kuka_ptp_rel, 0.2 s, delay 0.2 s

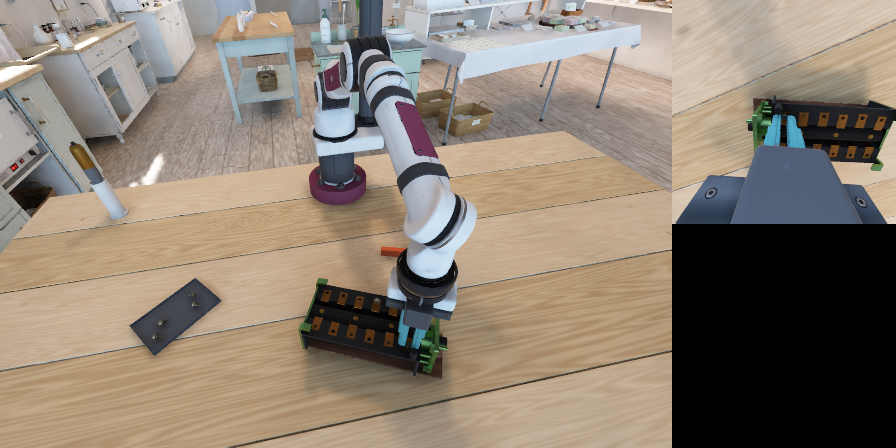R joints -2 61 52 -23 79 7, 547 16 88, 0 -1 -100, -46 -89 0, 8. Camera 762 -117 539, -74 10 -66, 17 98 -4

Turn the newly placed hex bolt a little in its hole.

PTP_REL {A1 0.00, A2 -0.05, A3 -0.14, A4 -0.28, A5 0.36, A6 0.17}
GRIP(6.0)
